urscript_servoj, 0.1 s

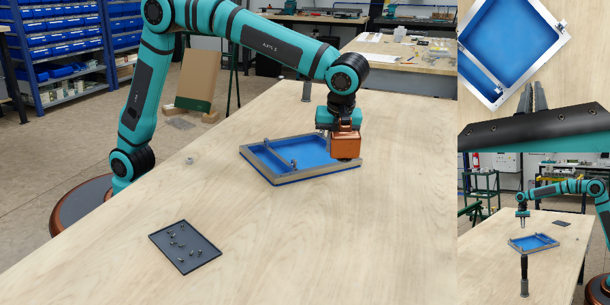R joints 11 17 89 13 79 65, 795 -97 101, -5 23 -97, 98 19 -1, 6. Base. Camera 812 -1023 518, -29 85 -44, 94 33 0
servoj([0.1977, 0.2990, 1.5602, 0.2261, 1.3790, 1.1308])
rq_move(241)
set_base([0.000, 0.000, 0.0000])

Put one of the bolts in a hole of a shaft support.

servoj([0.1628, 0.3757, 1.4677, 0.3016, 1.4906, 0.9819])
rq_move(255)
